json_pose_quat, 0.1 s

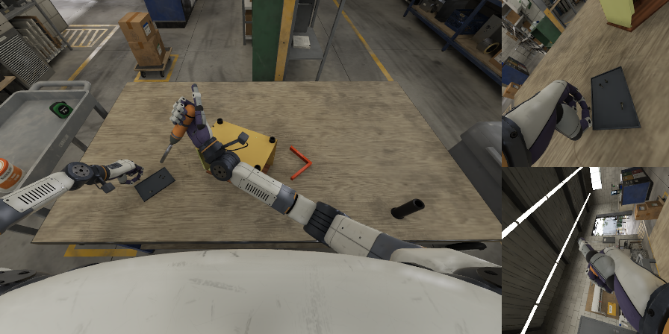R 497 207 421, -6 67 74, 99 14 -5, 0, tips 67 94 79, 22 40 76, 5 35 71, -11 32 68, -29 43 74. L 486 481 38, 3 -2 -100, -89 45 -4, 0, tips 18 -41 106, 19 -53 107, 7 -45 63, -10 -43 56, -22 -42 51. Base. Head 0 58. Camera 119 0 718, 53 0 -85, 0 -100 0
{"right": {"position": [0.497, 0.207, 0.421], "rotation": [0.712, -0.250, -0.256, -0.604], "gripper": 0.000, "thumb": [0.067, 0.094, 0.079], "index": [0.022, 0.040, 0.076], "middle": [0.005, 0.035, 0.071], "ring": [-0.011, 0.032, 0.068], "little": [-0.029, 0.043, 0.074]}, "left": {"position": [0.486, 0.481, 0.038], "rotation": [0.010, -0.522, 0.853, -0.016], "gripper": 0.000, "thumb": [0.018, -0.041, 0.106], "index": [0.019, -0.053, 0.107], "middle": [0.007, -0.045, 0.063], "ring": [-0.010, -0.043, 0.056], "little": [-0.022, -0.042, 0.051]}, "base": [0.000, 0.000, 0.000], "head": [-0.001, 1.011]}

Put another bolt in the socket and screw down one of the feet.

{"right": {"position": [0.502, 0.206, 0.425], "thumb": [0.064, 0.096, 0.080], "index": [0.022, 0.041, 0.072], "middle": [0.005, 0.037, 0.065], "ring": [-0.012, 0.034, 0.063], "little": [-0.029, 0.043, 0.072]}, "left": {"position": [0.486, 0.474, 0.040], "rotation": [-0.015, -0.534, 0.845, -0.031], "thumb": [0.019, -0.045, 0.104], "index": [0.020, -0.049, 0.104]}}
